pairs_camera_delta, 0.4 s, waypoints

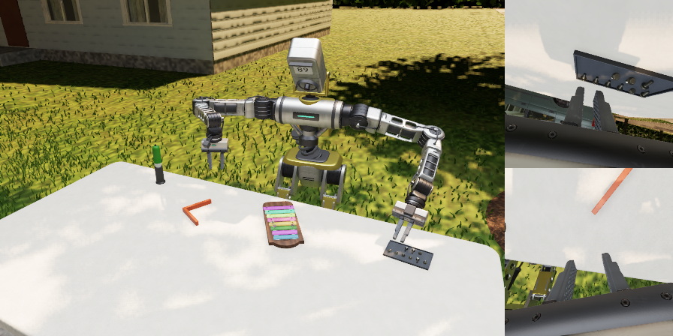R -157 -9 1611, 2 90 43, -100 -1 7, 40. L 515 244 1294, -50 83 -26, 80 32 -51, 16. Base. Camera 835, -2 -90 -43

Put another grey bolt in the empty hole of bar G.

R: position x=+0 y=+0 z=+0 | L: position x=+31 y=+17 z=-2 rotation rx=-5.6 ry=+2.2 rz=-0.2 | base forward=+0 left=+0 turn_left=+0.0
